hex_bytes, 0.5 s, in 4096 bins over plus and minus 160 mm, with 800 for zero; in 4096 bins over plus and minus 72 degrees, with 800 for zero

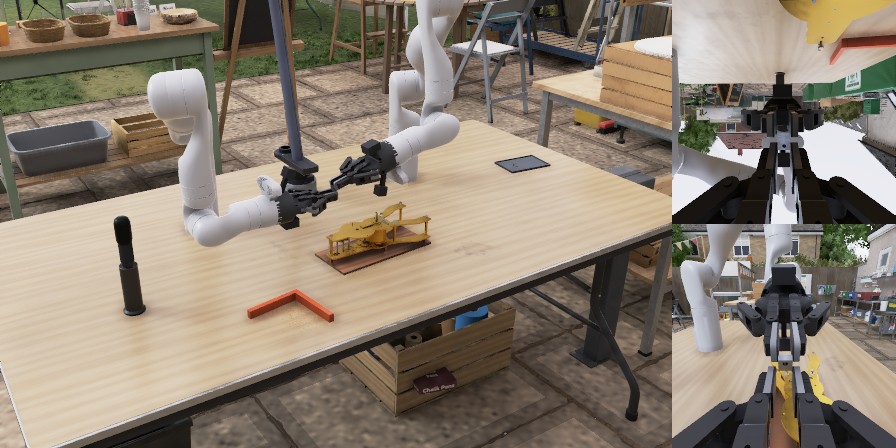R -29 716 1626, 85 1 52, 52 0 -85, 15. L 7 685 1647, -82 26 -52, 53 -1 -85, 11. Camera 876, 0 44 90, 100 1 0

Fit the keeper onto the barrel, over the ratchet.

7F38027A8800800800C638037FF7C8800800800FF4
